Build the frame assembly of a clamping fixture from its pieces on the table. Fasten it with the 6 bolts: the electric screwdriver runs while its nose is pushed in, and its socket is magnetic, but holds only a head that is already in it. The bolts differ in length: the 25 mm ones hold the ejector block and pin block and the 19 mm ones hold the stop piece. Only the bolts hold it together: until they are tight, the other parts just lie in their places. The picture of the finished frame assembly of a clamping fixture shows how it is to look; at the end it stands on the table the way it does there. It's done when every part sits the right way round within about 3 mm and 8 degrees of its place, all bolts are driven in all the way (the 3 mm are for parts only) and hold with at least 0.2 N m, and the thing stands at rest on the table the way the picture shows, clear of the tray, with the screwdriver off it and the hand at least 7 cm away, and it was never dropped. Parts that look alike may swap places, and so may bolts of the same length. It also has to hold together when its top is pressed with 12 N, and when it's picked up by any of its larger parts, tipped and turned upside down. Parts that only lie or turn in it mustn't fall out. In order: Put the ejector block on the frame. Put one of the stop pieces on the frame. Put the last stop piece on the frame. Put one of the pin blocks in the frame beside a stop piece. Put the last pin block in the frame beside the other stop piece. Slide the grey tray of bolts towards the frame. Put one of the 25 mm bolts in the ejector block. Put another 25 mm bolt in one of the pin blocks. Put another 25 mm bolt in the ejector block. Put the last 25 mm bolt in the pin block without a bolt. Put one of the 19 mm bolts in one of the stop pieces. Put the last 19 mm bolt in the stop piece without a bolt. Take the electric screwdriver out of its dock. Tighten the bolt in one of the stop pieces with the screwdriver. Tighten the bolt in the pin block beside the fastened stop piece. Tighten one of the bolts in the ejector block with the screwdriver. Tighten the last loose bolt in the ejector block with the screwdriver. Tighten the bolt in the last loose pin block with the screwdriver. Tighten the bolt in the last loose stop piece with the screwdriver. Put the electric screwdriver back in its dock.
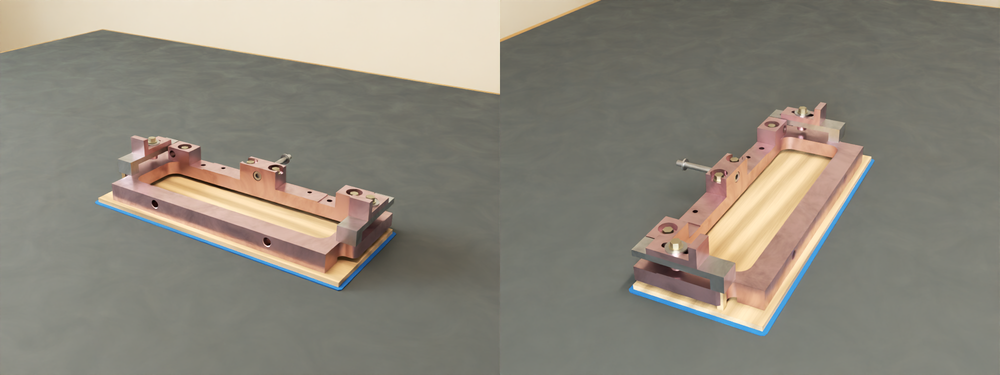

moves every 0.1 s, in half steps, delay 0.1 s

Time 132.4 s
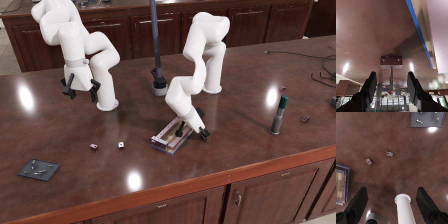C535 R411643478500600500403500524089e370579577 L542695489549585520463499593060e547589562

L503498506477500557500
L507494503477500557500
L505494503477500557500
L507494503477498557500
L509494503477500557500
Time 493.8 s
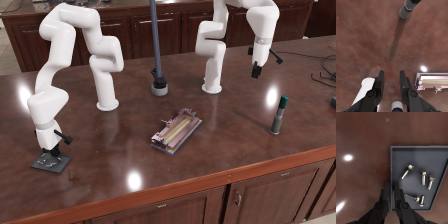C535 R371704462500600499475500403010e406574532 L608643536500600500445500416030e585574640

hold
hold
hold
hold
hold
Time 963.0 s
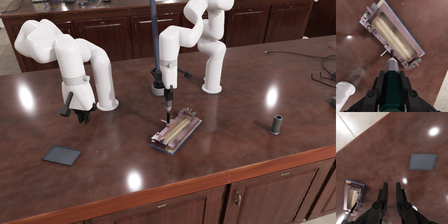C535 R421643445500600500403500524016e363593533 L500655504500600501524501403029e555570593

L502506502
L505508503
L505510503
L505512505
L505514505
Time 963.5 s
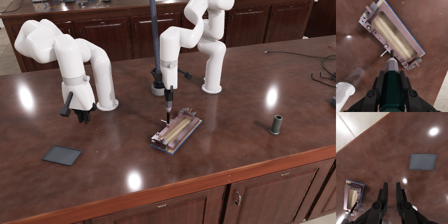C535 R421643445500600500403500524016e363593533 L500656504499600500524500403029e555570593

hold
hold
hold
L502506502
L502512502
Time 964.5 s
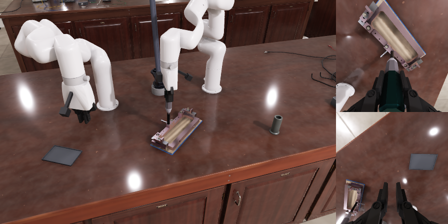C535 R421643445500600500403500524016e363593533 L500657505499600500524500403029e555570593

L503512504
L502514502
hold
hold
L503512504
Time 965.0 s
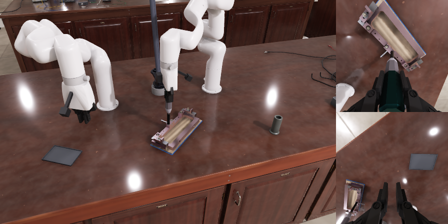C535 R421643445500600500403500524016e363593533 L500658505499600500524500403029e555570593

L503514504
hold
L503514504
hold
L503516504
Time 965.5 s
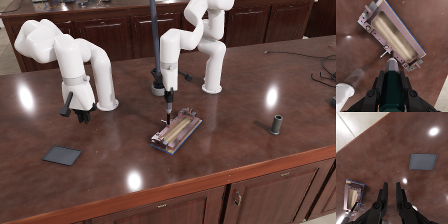C535 R421643445500600500403500524016e363593533 L500658505499600500524500403029e555570593

hold
hold
L505514503
L505516503
hold
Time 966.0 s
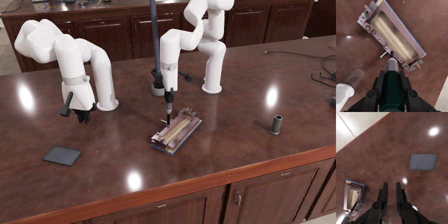C535 R421643445500600500403500524016e363593533 L500658505499600500524500403029e555570593

L503516504
hold
hold
L505516503
L505516503
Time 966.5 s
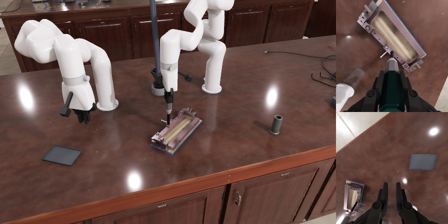C535 R421643445500600500403500524016e363593533 L500659505499600500524500403029e555570593

hold
L503516504
hold
hold
hold
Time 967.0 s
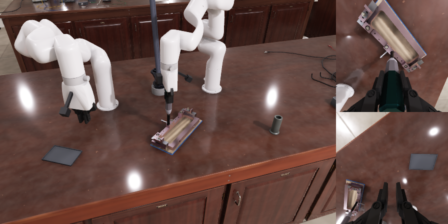C535 R421643445500600500403500524016e363593533 L500659505499600500524500403029e555570593

hold
hold
hold
hold
hold
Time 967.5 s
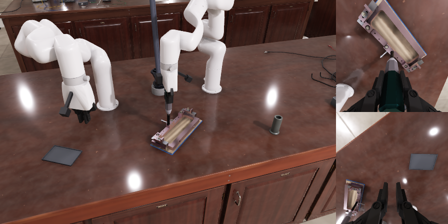C535 R421643445500600500403500524016e363593533 L500659505499600500524500403030e555570593

hold
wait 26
L502500502
L500480498
L500468500
L505462503
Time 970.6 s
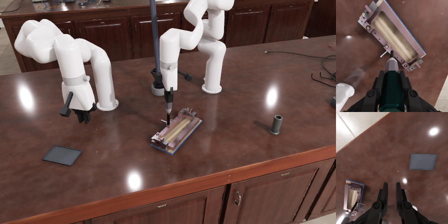C535 R421643445500600500403500524016e363593533 L500657505499600500524500403030e555570593

L517462517
L535472539
L535490541498500500500
L522508525
L508518511
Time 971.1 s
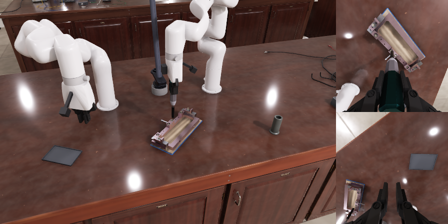C535 R420643445500600500403500524016e362593533 L506651511499600500524500403030e562567599

hold
R500500500
L500498500
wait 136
L498500500
L496502499
L491504497
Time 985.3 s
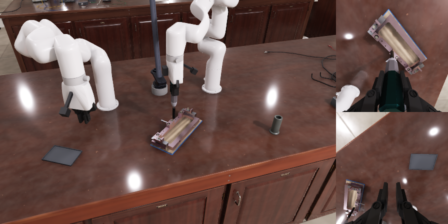C535 R420643445500600500403500524016e362593533 L507653512499600500524500403030e563567600

L489502496
L491502497
L496504499
L498506500
L498504502
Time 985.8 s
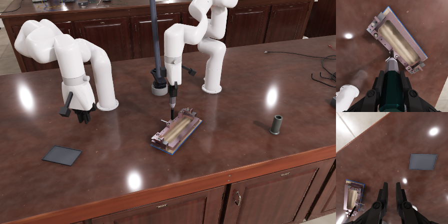C535 R420643445500600500403500524016e363593533 L505655511500600500524500403030e561568599

L498504502
L500506502
L502508502
L503508504
hold
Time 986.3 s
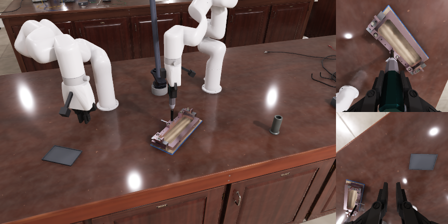C535 R420643445500600500403500524016e362593533 L504656512499600500524500403030e561568599

L502506502
L502506502
hold
L502508502
L502512502
L502514502
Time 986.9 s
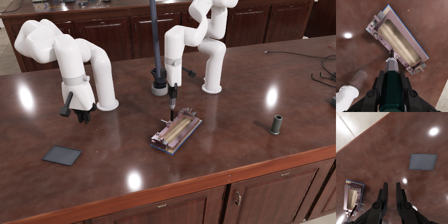C535 R420643445500600500403500524016e362593533 L505657512499600499524500403030e561567599

hold
L500512502
hold
hold
hold
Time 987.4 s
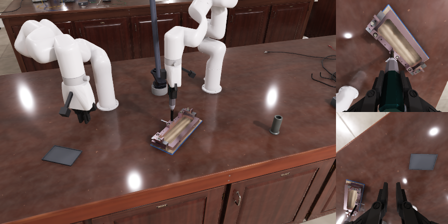C535 R420643445500600500403500524016e363593533 L504657512499600499524500403030e561568599

L503510504
L503512504
hold
hold
L503512504
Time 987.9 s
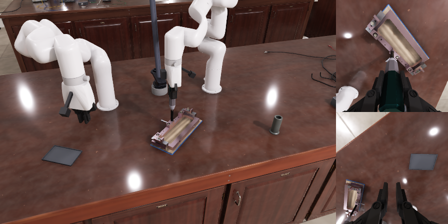C535 R420643445500600500403500524016e362593533 L505658512499600499524499403030e561568599

hold
L503514504
hold
hold
L501512504
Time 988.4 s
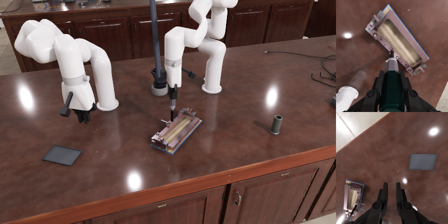C535 R420643445500600500403500524016e363593533 L505658512499600499524499403030e561568599

hold
L501514504
hold
hold
hold
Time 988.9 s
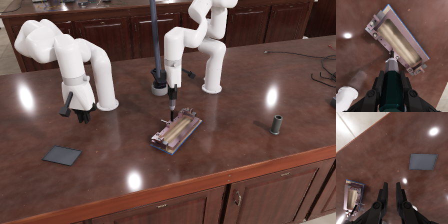C535 R420643445500600500403500524016e363593533 L504658512499600499524499403030e561568599

L503514506
hold
hold
hold
L503512504
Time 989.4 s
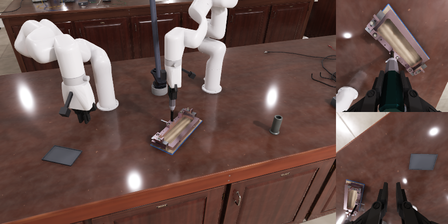C535 R420643445500600500403500524016e362593533 L505659512499600499524499403030e561567599

L503514504
hold
L503514504
L503514504
hold
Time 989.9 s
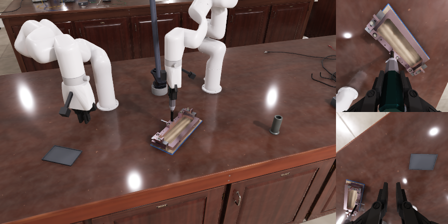C535 R420643445500600500403500524016e363593533 L505659512499600499524499403030e561568599

hold
hold
hold
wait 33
L502504502
L500482498
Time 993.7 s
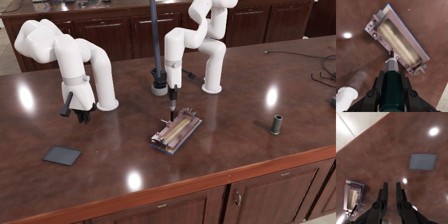C535 R420643445500600500403500524016e363593533 L505659512499600499524499403030e561568599

L500468498
L502468500
L508468509
L521480531
L537482551
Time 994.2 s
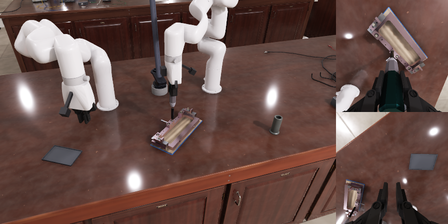C535 R420643445500600500403500524016e363593533 L505653513500600500524500403030e562567600

L549488563e570496551
L552494568
L547502563
L533510549
L517514526
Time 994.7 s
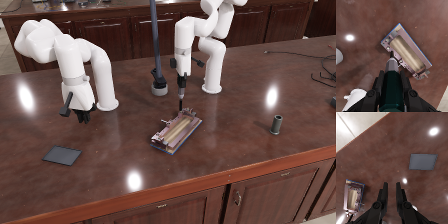C535 R420643445500600500403500524016e362593533 L517651528499600499524500403030e579567613

L504516510
hold
hold
hold
hold
hold
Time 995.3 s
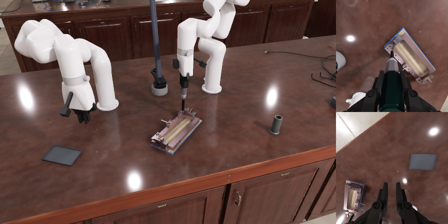C535 R421643445500600500403500524016e363593533 L519654532500600500524500403030e581567615

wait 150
L498500498
L493502497
L489504498
L489504498
L491504497
L496504499
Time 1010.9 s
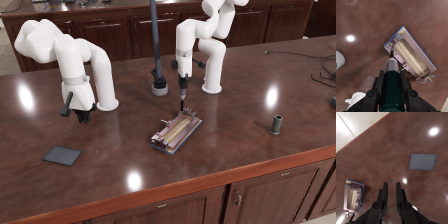C535 R420643445500600500403500524016e363593533 L517655531500600500524500403030e580567614

L498504500
L501504504
L503504504
L503506504
L503508504
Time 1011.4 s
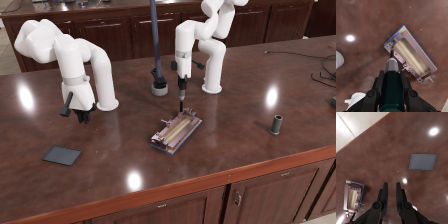C535 R420643445500600500403500524016e363593533 L517656531499600500524500403030e579567614

L503510504
L503512504
hold
L501504504
hold
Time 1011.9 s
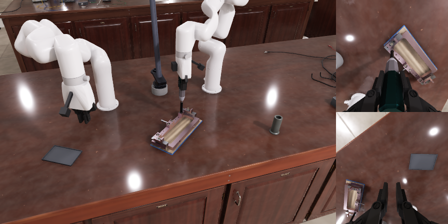C535 R420643445500600500403500524016e363593533 L517657531499600499524499403030e580567614

L503506504
L502510502
L502512502
L503512504
L503510504
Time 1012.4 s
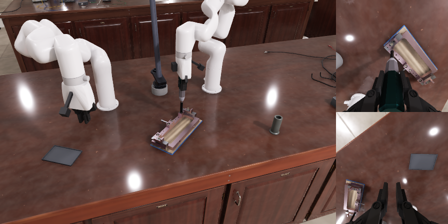C535 R420643445500600500403500524016e363593533 L517658532499600499524499403030e580567614

hold
L503510504
hold
L503512504
hold
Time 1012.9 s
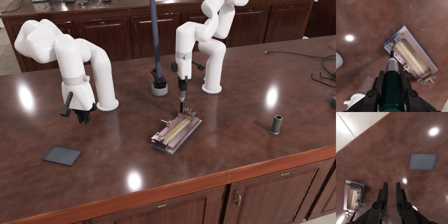C535 R420643445500600500403500524016e363593533 L517658532499600499524499403030e580567614

hold
hold
L503512504
hold
hold
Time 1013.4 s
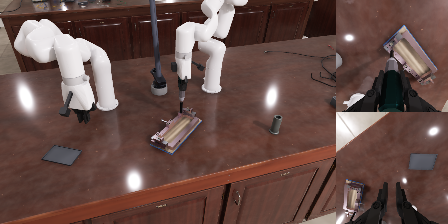C535 R420643445500600500403500524016e363593533 L517659532499600499524499403030e580567614

L503512504
hold
L503512504
L503512504
L503514504
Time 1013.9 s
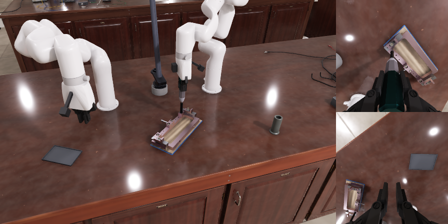C535 R420643445500600500403500524016e363593533 L517659532499600499524499403030e579567614

hold
hold
L503514504
hold
hold
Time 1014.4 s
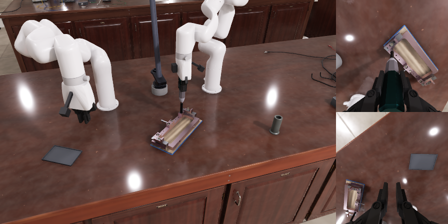C535 R420643445500600500403500524016e363593533 L517660532499600499524499403030e579567614

L503514504
hold
hold
hold
hold
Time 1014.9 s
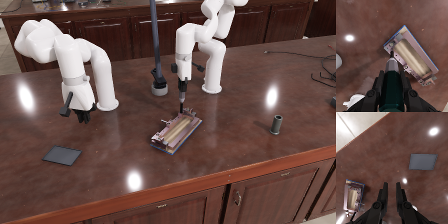C535 R420643445500600500403500524016e363593533 L517660532499600499524499403030e579567614

hold
hold
hold
hold
hold
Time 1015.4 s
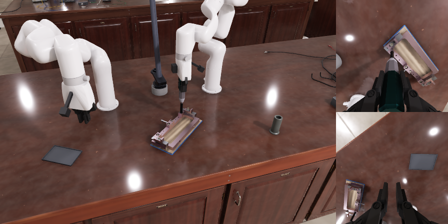C535 R420643445500600500403500524016e363593533 L517660531499600499525499403030e579567614

hold
hold
hold
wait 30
L500496502
L498476498
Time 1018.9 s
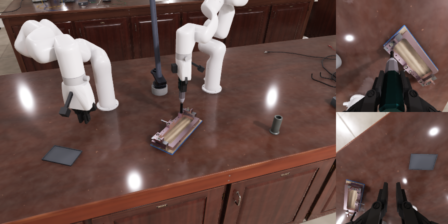C535 R420643445500600500403500524016e363593533 L517660532499600499524499403030e579567614

L500470498
L502468498
L514468502
L532464507
L546464508
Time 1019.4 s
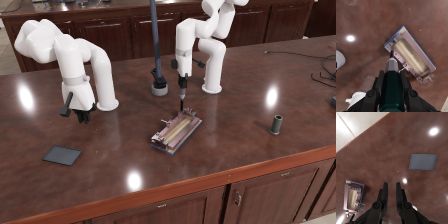C535 R421643445500600500403500524016e363593533 L518654532500600500524500403030e580567615

L549478512
L538494510
L517506503
L504510501
hold
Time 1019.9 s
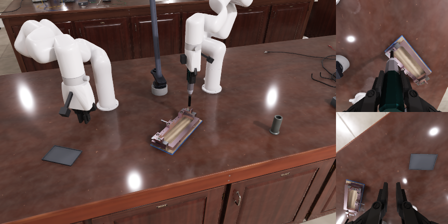C535 R420643445500600500403500524016e362593533 L528650534499600500524500403030e587569621

L500498500
hold
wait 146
L498500500
L494502499
L492506499
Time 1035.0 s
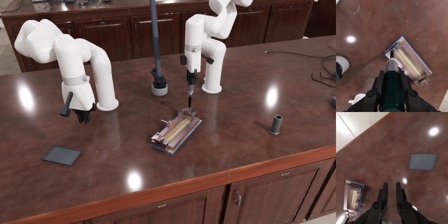C535 R420643445500600500403500524016e363593533 L528651534499600500524500403030e587569621

L492506499
L494506501
L498504500
L500504500
L500504502
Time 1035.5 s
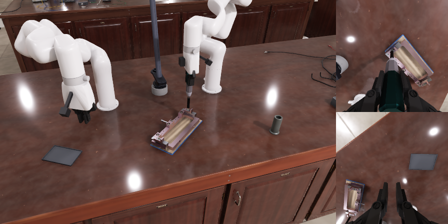C535 R420643445500600500403500524016e363593533 L526652534500600500524500403030e586569620

L500506502
L502506502
L503510504
L503512504
L503512504
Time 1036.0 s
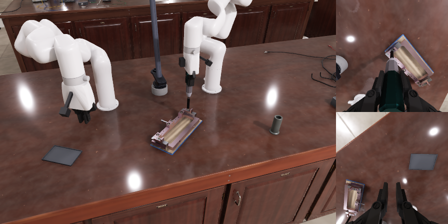C535 R420643445500600500403500524016e363593533 L526653534499600499524500403030e586569620

hold
L505510503
L503504504
L503510504
L503512504
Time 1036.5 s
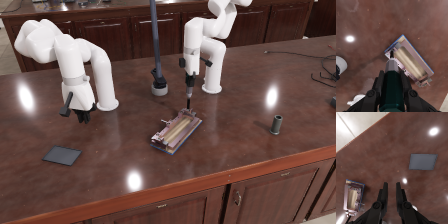C535 R420643445500600500403500524016e363593533 L526654534499600499524499403030e586569621

L503512504
hold
L503512504
hold
hold
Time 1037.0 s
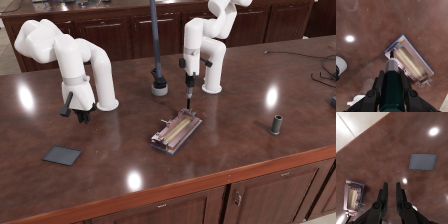C535 R420643445500600500403500524016e363593533 L526655534499600499524499403030e586569621

L503512504
hold
L503512504
L503512504
hold
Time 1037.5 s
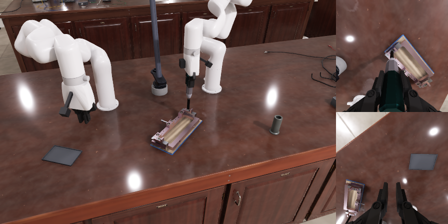C535 R420643445500600500403500524016e363593533 L526655534499600499524499403030e586569620

L503512504
L503512504
L503514504
hold
hold
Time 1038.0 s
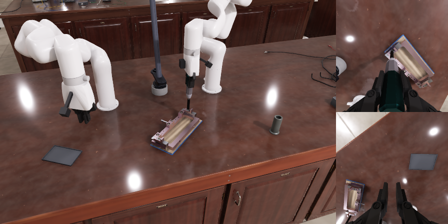C535 R420643445500600500403500524016e363593533 L526655534499600499524499403030e586569620

hold
L503514506
hold
hold
hold
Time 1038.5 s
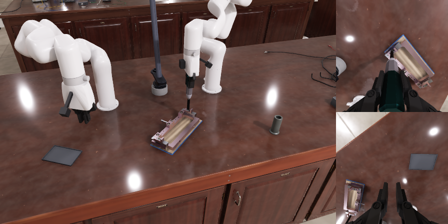C535 R420643445500600500403500524016e363593533 L526656534499600499524499403030e586569620

hold
hold
L503514506
hold
hold
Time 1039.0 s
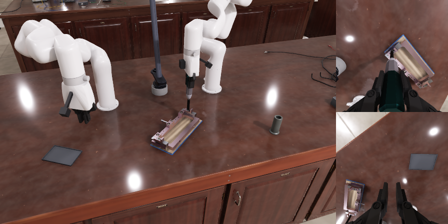C535 R420643445500600500403500524016e363593533 L526656534499600499524499403030e586569620

hold
hold
L503514506
hold
hold
